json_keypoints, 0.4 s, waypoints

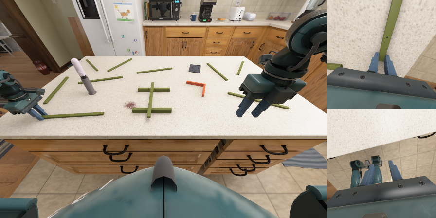R 345 -265 179, 0 0 -100, 0 -100 0, 40. L 475 615 13, 0 -1 -100, -100 -9 0, 17. Base. Head 0 45. Camera 111 0 429, 71 0 -71, 0 -100 0
{"right": {"points": [344.5, -265.2, 298.8, 344.9, -234.9, 178.9, 344.7, -294.8, 178.7]}, "left": {"points": [474.5, 615.7, 133.5, 456.7, 613.4, 13.4, 493.2, 616.7, 13.5]}, "base": [0.0, 0.0, 0.000], "head": [0.001, 0.784]}

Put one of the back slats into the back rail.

{"left": {"points": [475.7, 600.5, 171.6, 466.0, 598.9, 51.6, 485.9, 601.5, 51.6]}, "base": [0.0, 0.1, 0.000], "head": [-0.001, 0.784]}
